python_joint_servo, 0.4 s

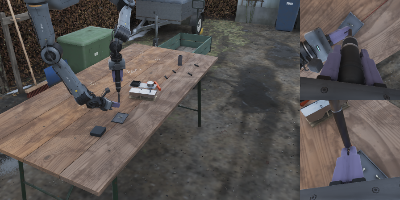R joints 0 1 -17 33 -36 20 147, 322 -11 95, 51 72 -47, 82 -57 0, 2. L joints 58 9 -104 86 -68 -31 97, 330 0 269, 0 0 -100, 92 39 0, 33. Torso joints 758. Base. Camera 815 -1476 975, -17 86 -48, 98 19 0
right.servo_j([0.005, 0.025, -0.293, 0.576, -0.631, 0.346, 2.572])
right.gripper.move(0.002)
left.servo_j([1.005, 0.162, -1.807, 1.497, -1.191, -0.535, 1.699])
left.gripper.move(0.033)
torso.move(0.758)
base.move(0.000, 0.000, 0.000)

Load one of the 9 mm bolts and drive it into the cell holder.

right.servo_j([0.005, 0.026, -0.293, 0.576, -0.633, 0.349, 2.572])
right.gripper.move(0.004)
left.servo_j([1.021, 0.163, -1.825, 1.505, -1.178, -0.518, 1.591])
left.gripper.move(0.000)
